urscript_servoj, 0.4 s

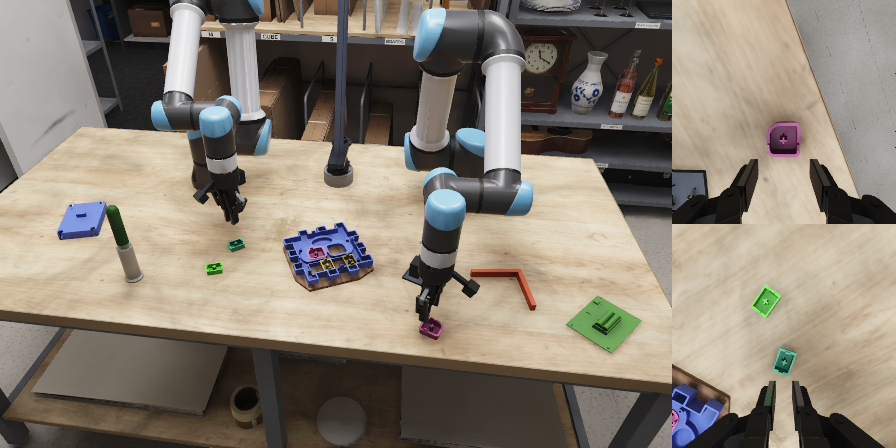R joints 7 -9 134 125 90 39, 397 -241 117, 1 1 -100, -52 -85 -1, 17. L joints -1 22 106 128 90 66, 629 295 78, -1 0 -100, 92 -40 -1, 54. Camera 1449 198 917, -79 -11 -60, -14 99 0
servoj([0.1309, -0.1531, 2.3384, 2.1891, 1.5714, 0.6817]) # right
rq_move(203) # right
servoj([-0.0173, 0.3753, 1.8544, 2.2323, 1.5730, 1.1471]) # left
rq_move(94) # left

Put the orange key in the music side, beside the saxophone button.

servoj([0.1332, -0.0851, 2.3816, 2.2998, 1.5741, 1.0159]) # right
servoj([-0.0169, 0.3749, 1.8547, 2.2324, 1.5733, 1.1481]) # left
